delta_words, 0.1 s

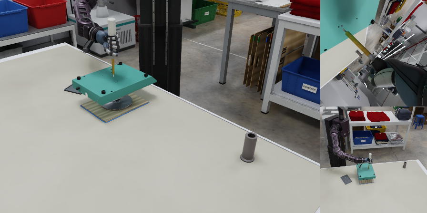R -169 425 1100, 21 9 -97, 96 17 22, 0, tips 29 53 86, 17 31 58, 4 29 58, -7 26 55, -18 25 53. Base. Camera 705, 0 51 86, 100 -1 0

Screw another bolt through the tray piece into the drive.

R right 3 down 13 near 1 cw 1 tipright 1t499503499i501507489m500510489r499511488l500510484
